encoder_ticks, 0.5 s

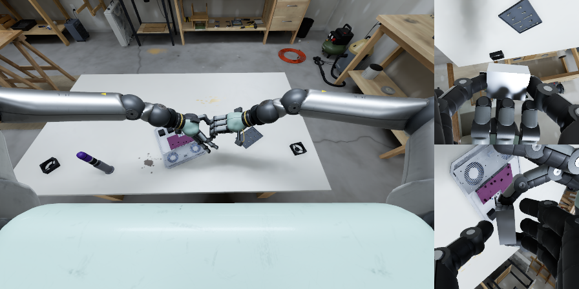R joints 80 49 -99 118 -31 -3 54, 487 1 252, 17 73 -67, -19 69 70, 28, tips 0 -23 145, 23 22 147, 0 22 147, -23 23 146. L joints 93 50 -118 119 -17 -1 -34, 488 24 244, 19 -73 -65, 97 3 25, 36, tips 0 29 144, 23 -86 142, 0 -25 146, -23 -78 145. Torso joints 815. Base. Head 0 60. Camera 122 0 765, 50 0 -87, 0 -100 0
2961,2603,919,3393,1700,2013,2667,28,0,-23,145,23,22,147,0,22,147,-23,23,146,3101,2617,702,3406,1850,2039,1664,36,0,29,144,23,-86,142,0,-25,146,-23,-78,145,815,0,0,2048,2047,2732

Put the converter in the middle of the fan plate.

2998,2681,939,3443,1659,2054,2678,29,0,-23,145,23,22,147,0,22,147,-23,23,147,3135,2644,695,3421,1809,2055,1630,22,0,20,142,23,-89,140,0,-14,143,-23,-77,145,816,0,0,2048,2047,2732
